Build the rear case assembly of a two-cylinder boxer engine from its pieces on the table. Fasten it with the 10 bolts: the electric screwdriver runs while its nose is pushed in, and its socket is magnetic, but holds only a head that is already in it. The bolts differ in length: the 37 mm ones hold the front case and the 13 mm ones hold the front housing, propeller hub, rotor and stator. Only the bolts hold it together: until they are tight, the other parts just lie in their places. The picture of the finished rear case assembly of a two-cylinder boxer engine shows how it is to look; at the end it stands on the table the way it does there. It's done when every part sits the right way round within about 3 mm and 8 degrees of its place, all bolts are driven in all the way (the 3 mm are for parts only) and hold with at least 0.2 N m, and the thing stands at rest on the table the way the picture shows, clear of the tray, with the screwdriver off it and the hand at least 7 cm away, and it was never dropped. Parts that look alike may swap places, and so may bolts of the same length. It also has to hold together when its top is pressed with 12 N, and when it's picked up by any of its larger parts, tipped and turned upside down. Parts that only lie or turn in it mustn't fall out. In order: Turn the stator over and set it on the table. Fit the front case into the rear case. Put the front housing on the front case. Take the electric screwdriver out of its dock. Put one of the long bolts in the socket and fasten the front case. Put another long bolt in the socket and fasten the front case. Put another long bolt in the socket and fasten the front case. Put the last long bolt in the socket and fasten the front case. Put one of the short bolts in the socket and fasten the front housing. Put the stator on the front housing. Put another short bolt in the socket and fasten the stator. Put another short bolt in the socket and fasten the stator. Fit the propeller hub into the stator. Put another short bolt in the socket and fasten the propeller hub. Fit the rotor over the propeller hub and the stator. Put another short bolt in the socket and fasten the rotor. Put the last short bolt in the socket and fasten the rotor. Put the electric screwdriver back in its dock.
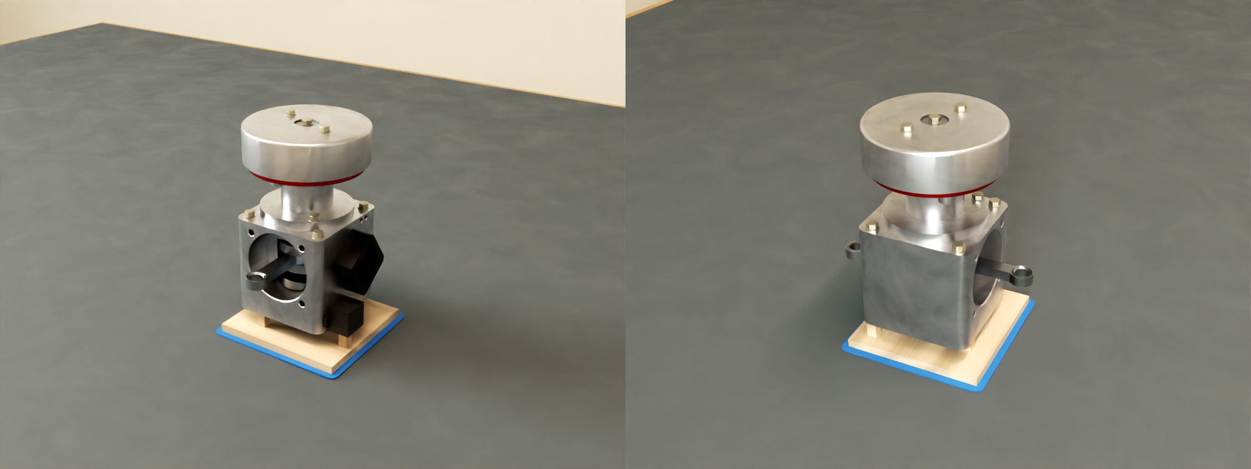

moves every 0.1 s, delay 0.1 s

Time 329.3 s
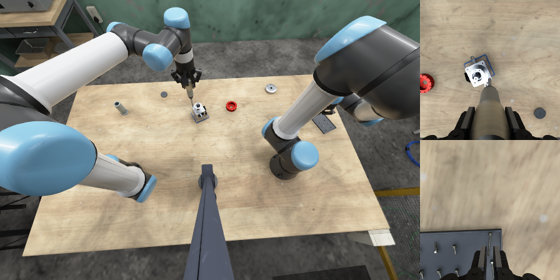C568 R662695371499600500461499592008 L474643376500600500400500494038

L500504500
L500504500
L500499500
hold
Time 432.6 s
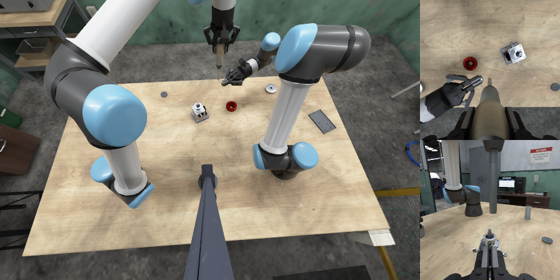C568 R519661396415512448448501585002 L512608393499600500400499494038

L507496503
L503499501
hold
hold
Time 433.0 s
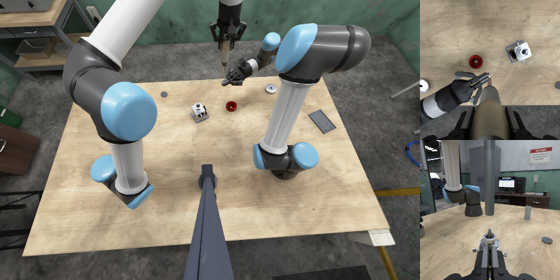C568 R519661396415512449448501586002 L516607395500600500400500494038

hold
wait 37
L500501500
L500505500
L500509500
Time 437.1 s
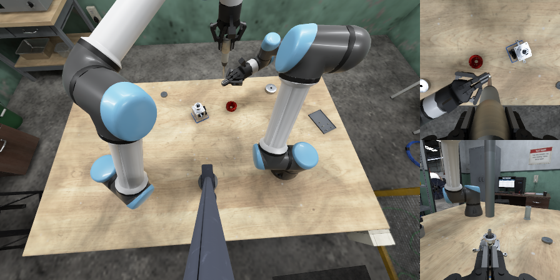C568 R519661396415512449448501586002 L516608395500600501400500494038

L500513500
L499513500
L499511500
L500507500
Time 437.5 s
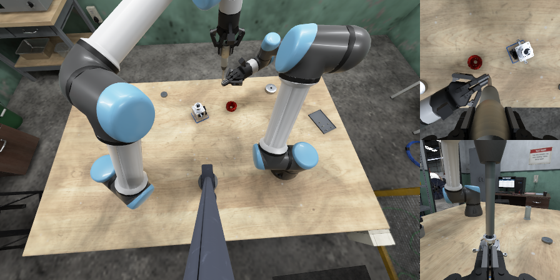C568 R519661396415512449448501586002 L516613395500600500400500494038

L501505500
L501502500
L500501500
hold
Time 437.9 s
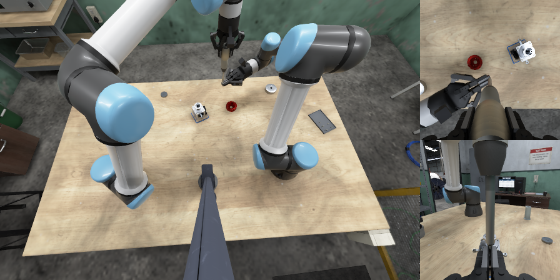C568 R519661396415512449448501586002 L516616395500600500400500494038

R500499500
L500500500
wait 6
L500501500
L500503500
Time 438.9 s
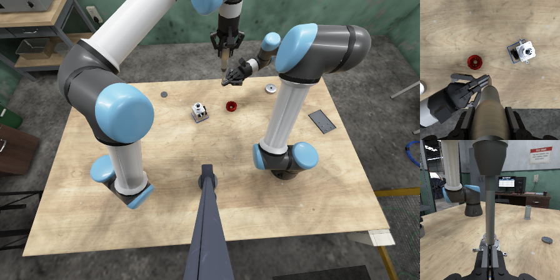C568 R519661396415513449448501586002 L516616395500600501400500494038

L500504500
L500504500
L501505500
L501506500
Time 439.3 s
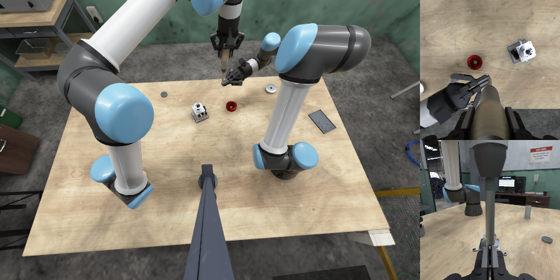C568 R519661396415513449448501586002 L516616395500600500400500494038

hold
R500499500 L500504501
hold
hold
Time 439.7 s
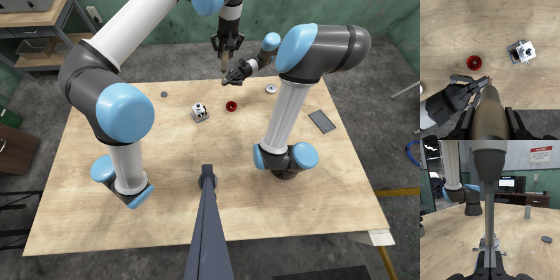C568 R519661397415513449448501586000 L516617395499600500400499494038

L501501500
L501498500
L501498500
hold
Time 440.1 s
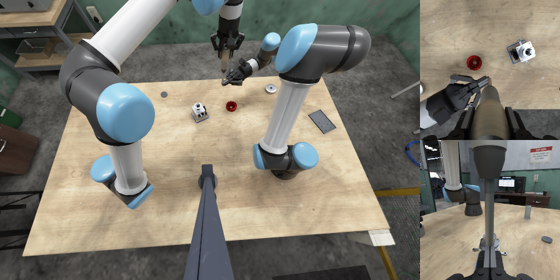C568 R519661396415513449448501586000 L516617395499600500400499494038

hold
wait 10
L500500500
hold
hold
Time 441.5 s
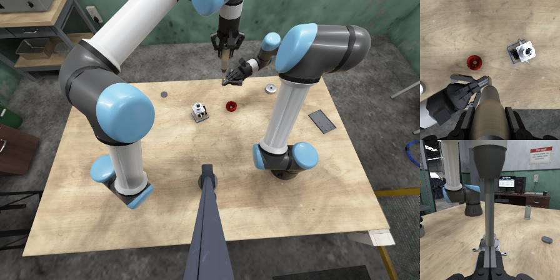C568 R519661396415513449448501586000 L517617395499600500400499494038

hold
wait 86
L500499500
L500498500
L500497500
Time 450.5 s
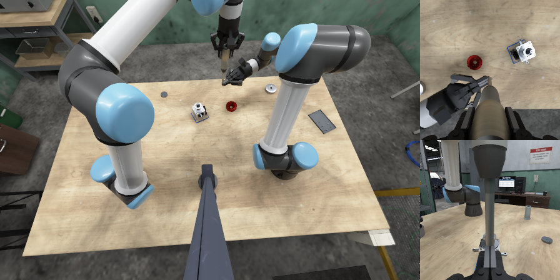C568 R519661396415512449448501586000 L516616395499600500400499494038

L500496500
L500494500
L500490500
L500486500
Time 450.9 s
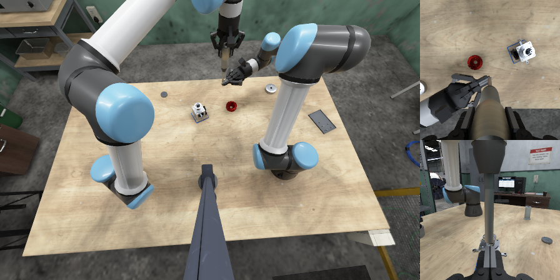C568 R519661396415512449448501586000 L516615395500600500400500494038

L500486500
L500499500
hold
hold
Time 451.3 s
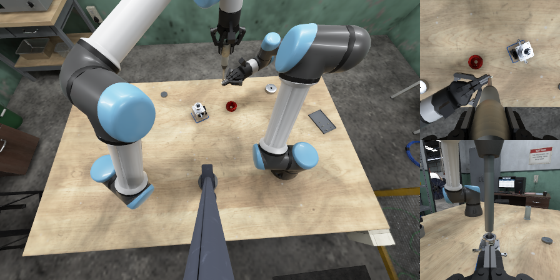C568 R519661396415512449448501586000 L516612395500600500400500494038

hold
hold
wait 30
R500502500500500501500 L496500499
R499504501499500502500 L491501497
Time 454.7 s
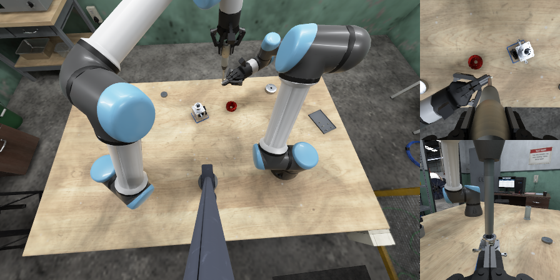C568 R519661396415512449448500586000 L516613395500600500400500494038

R499507502497500503500 L483502495
R498511502497500505500 L474504493
R497516503496500507500 L466506491
R497520504495500508500 L461507489
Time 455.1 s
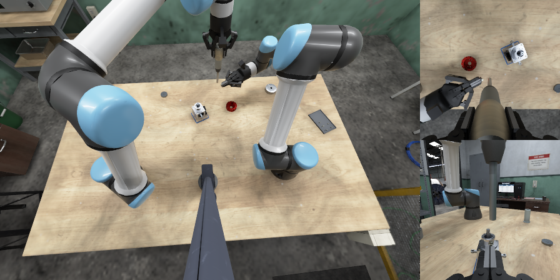C568 R518665397415505448448500586000 L507615393500600500400500494038

R496523505496500507500 L460507488
R495524505497500505500 L459507488
R494525505499500500500 L458507488
R494527505502500496500 L458508488
